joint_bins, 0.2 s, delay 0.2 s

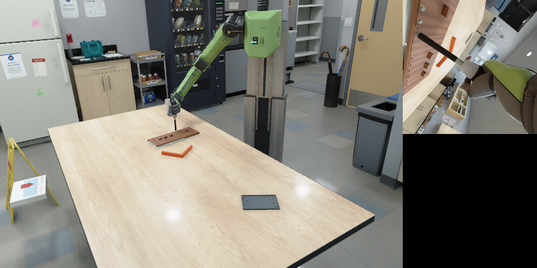R joints -25 44 49 70 -51, 326 -507 165, 95 -30 -4, 30 96 -2, 0, tips 35 64 102, 20 38 68, 5 37 67, -9 34 61. Torso joints 860. Base. Camera 1853 431 778, -83 -39 -40, -41 91 -4

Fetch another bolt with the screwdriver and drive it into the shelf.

128 127 128 128 128 0 128 128 128 128 128 128 128 128 128 128 128 128 128 128 128 128
